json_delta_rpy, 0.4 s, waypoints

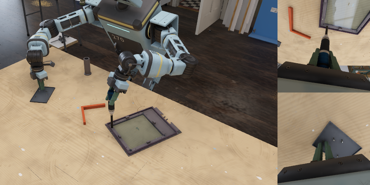R 610 -225 22, 0 1 -100, 15 99 1, 9. L 611 311 189, 39 -18 -90, 42 91 0, 30. Base. Camera 1368 994 989, -66 -46 -59, -59 81 4

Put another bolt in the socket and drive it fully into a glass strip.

{"right": {"position": {"x": 1.1, "y": 0.9, "z": -4.8}, "rotation": {"roll": 0.0, "pitch": 0.0, "yaw": 0.2}, "grip": 0.09}, "left": {"position": {"x": 0.0, "y": 0.0, "z": -6.0}, "rotation": {"roll": 0.0, "pitch": 0.2, "yaw": 0.0}, "grip": 0.00}, "base": {"forward": 0.0, "left": -0.1, "turn_left": 0.0}}
